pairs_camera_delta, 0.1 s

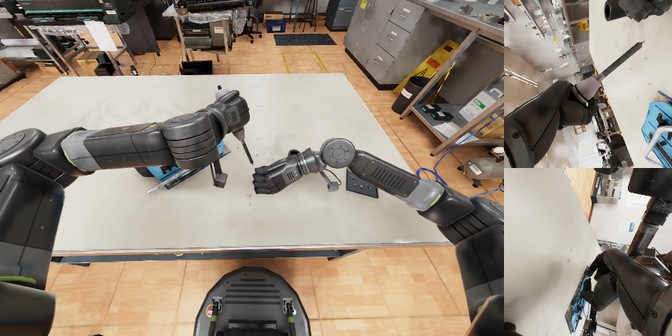R 19 30 508, -62 -5 78, -63 63 -46, 0, tips 17 36 106, 19 58 108, 7 43 74, -10 40 66, -21 39 59. L -72 -145 453, -40 -39 83, -89 38 -24, 0, tips 36 -62 104, 20 -35 71, 6 -34 71, -9 -30 68, -21 -28 66. Base. Camera 1253, 0 -59 -81

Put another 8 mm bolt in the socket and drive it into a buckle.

R: position x=+24 y=-6 z=-4 rotation rx=-2.1 ry=+1.8 rz=-2.3 thumb thumb_x=+0 thumb_y=+1 thumb_z=+0 index index_x=+0 index_y=+0 index_z=+0 middle middle_x=+0 middle_y=+0 middle_z=+0 ring ring_x=+0 ring_y=+0 ring_z=+0 little little_x=+0 little_y=+0 little_z=+0 | L: position x=-28 y=-42 z=+16 rotation rx=+1.4 ry=-3.4 rz=+0.2 thumb thumb_x=-1 thumb_y=-4 thumb_z=-2 index index_x=+2 index_y=-11 index_z=-15 middle middle_x=-1 middle_y=-10 middle_z=-16 ring ring_x=-2 ring_y=-12 ring_z=-19 little little_x=-2 little_y=-12 little_z=-20 | base forward=+0 left=+0 turn_left=+0.0
